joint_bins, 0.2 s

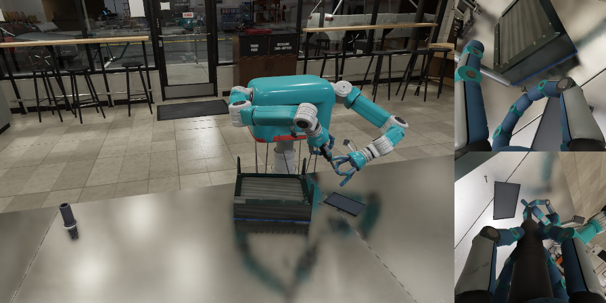R joints 92 33 -63 59 123 -87 -47, 525 -28 275, -26 55 -79, 1 82 57, 25, tips 0 -19 122, 18 0 122, 0 20 122, -19 0 122. L joints 53 45 -49 94 -69 53 -143, 482 58 140, -2 -86 -50, -100 0 3, 0, tips 0 5 111, 76 0 122, 0 -5 111, -76 0 122. Torso joints 391. Base. Camera 1484 -544 793, -89 12 -45, 15 99 -3

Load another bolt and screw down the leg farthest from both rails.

128 128 128 128 128 128 128 21 128 128 128 128 128 128 128 128 128 128 128 128 132 124 128 122 133 134 130 0 128 128 128 128 128 128 128 128 128 128 128 128 128 128 128 128
